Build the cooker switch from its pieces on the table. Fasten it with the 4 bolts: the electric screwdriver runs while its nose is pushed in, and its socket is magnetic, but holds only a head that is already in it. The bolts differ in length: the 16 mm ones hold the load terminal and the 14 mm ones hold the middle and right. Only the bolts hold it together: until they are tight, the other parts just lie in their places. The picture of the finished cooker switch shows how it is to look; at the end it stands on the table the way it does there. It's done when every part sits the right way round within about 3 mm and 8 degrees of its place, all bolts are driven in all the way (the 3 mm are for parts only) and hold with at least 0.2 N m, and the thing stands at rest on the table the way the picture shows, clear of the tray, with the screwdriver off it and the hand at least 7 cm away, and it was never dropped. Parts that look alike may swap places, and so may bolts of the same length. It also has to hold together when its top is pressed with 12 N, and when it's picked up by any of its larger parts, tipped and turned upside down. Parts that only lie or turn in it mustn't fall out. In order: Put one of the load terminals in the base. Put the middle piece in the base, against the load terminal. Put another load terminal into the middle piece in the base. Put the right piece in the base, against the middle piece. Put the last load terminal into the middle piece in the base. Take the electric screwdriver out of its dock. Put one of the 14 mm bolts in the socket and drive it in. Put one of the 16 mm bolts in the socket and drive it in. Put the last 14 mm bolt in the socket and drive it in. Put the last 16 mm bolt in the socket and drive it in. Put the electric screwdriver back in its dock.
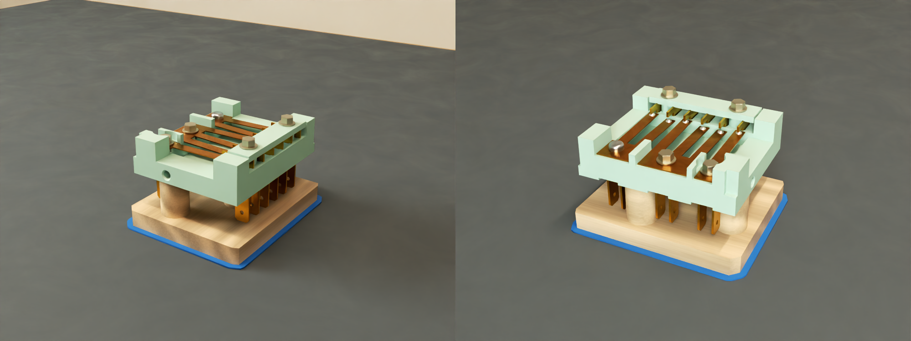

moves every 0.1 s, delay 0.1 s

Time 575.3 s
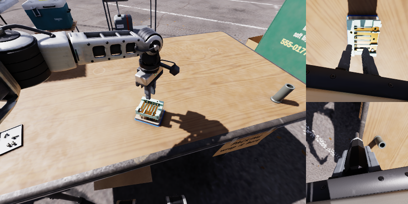C549 R658551323500600499441500581034e625525265 L501596343500600499446499416023e440531306 E498549

hold
hold
hold
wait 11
L498500499500499500540
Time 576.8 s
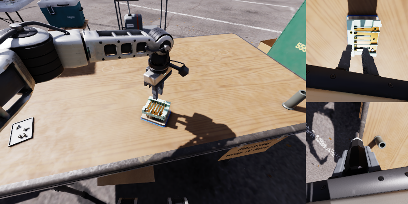C549 R661551316500600499444500583034e626525260 L506596343500600499443499418023e443531308 E500549

L493499498500498500540
L483499497500495500532
L472500496500490500500
R499498500 L461501495500487500500
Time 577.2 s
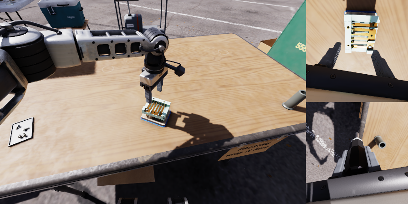C549 R661551316500600499444500583034e626525260 L500596342500600499447499415070e440531308 E500549

L452502494500485500500
L447502493500483500500
L445502492499482500500
L446501492499483500500
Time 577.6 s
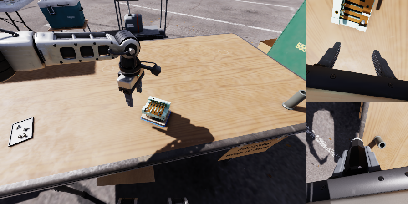C549 R661551316500600499444500583034e626525260 L480597340500600500469500405070e421530304 E500549

L447500492500483500500
L447499492500483500500
L446500491500482500500
L446500492499482500500
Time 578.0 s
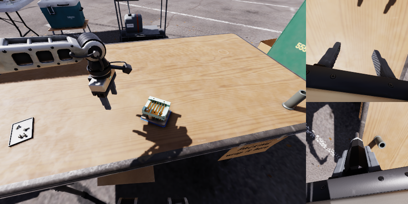C549 R661551316500600499444500583034e626525260 L457597336501600500494500400070e402530294 E500549

L446499493499483501500e469496471
L447498493500483501500
L449498491500483500500
L449500491500483500500
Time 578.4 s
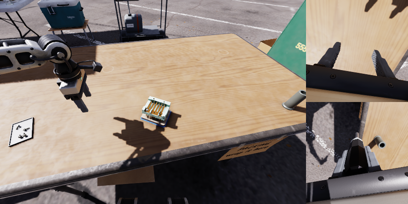C549 R661551316500600499444500583034e626525260 L434596333500600500521500402070e388529281 E500549

L448501491500483500500
L447502492500482500500
L446501493499482500500
L446501493499483500500
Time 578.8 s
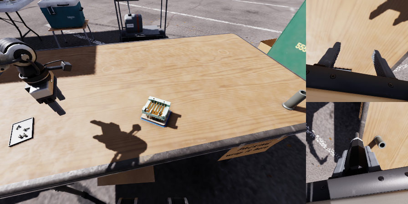C549 R661551316500600499444500583034e626525260 L411597329501600500546500411070e379529267 E500549

L446501493500483501500
L447502493500483501500
L448502493500483500500
L449503492500483500500
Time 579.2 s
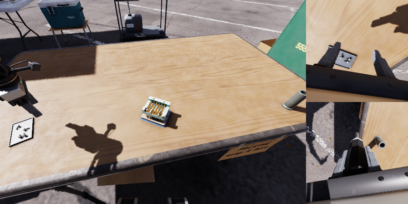C549 R661551316500600499444500583034e626525260 L388597327501600500567499425070e375530257 E500549

L450504491500484500500
L457507492500486501500
L469510495500490501500
L481511497500494501500
